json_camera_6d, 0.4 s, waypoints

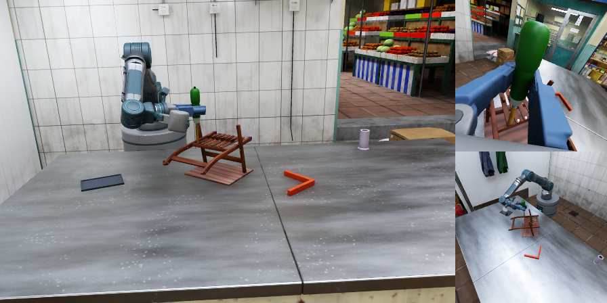R -93 -150 1324, 90 -10 42, 43 28 -86, 25. Base. Camera 534, -3 -95 -32
{"arm": {"position": [-0.093, -0.150, 1.324], "rotation": [0.030, -0.954, -0.298, 0.433, 0.281, -0.856], "gripper": 0.025}, "base": [0.000, 0.000, 0.000]}

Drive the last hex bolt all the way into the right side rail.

{"arm": {"position": [-0.093, -0.150, 1.324], "rotation": [0.032, -0.953, -0.300, 0.433, 0.284, -0.855], "gripper": 0.000}, "base": [0.000, 0.000, 0.000]}
